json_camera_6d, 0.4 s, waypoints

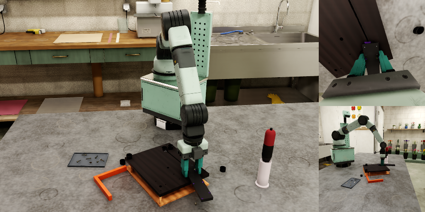R 113 230 1087, 1 91 42, 94 -14 30, 41. Camera 712, 0 -92 -40
{"arm": {"position": [0.113, 0.230, 1.087], "rotation": [-0.334, -0.390, 0.858, 0.943, -0.145, 0.301], "gripper": 0.041}}

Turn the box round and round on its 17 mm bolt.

{"arm": {"position": [0.113, 0.231, 1.085], "rotation": [-0.468, -0.366, 0.804, 0.884, -0.188, 0.429], "gripper": 0.030}}
